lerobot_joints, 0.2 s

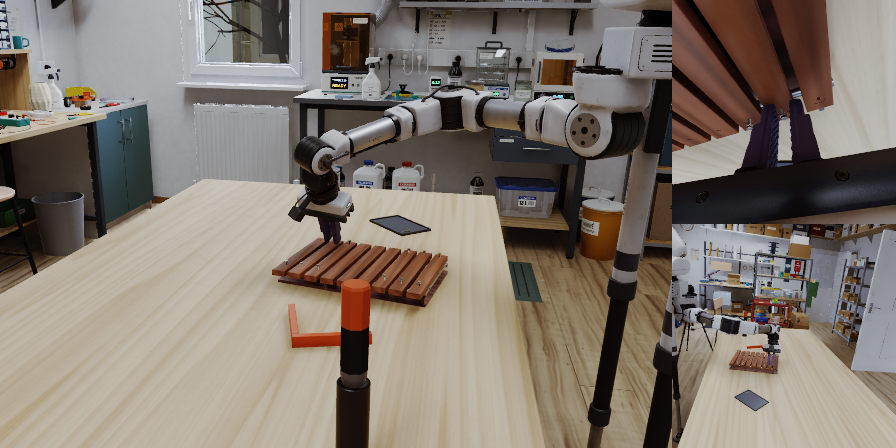R joints 49 91 -102 94 -104 100 -26, 754 -120 56, -10 -44 -89, 95 -31 5, 12. Torso joints 613. Base. Camera 547 1205 494, 14 -95 -29, -99 -15 1
{"j1.pos": 48.8, "j2.pos": 91.2, "j3.pos": -102.3, "j4.pos": 94.3, "j5.pos": -104.0, "j6.pos": 100.5, "j7.pos": -25.6, "grip.pos": 11, "t1.pos": 612.9, "forward.pos": 0.0, "left.pos": 0.0, "turn_left.pos": 0.0}

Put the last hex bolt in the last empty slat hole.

{"j1.pos": 49.8, "j2.pos": 83.4, "j3.pos": -96.6, "j4.pos": 94.0, "j5.pos": -111.9, "j6.pos": 106.7, "j7.pos": -27.5, "grip.pos": 11, "t1.pos": 623.9, "forward.pos": 0.0, "left.pos": 0.1, "turn_left.pos": 0.0}
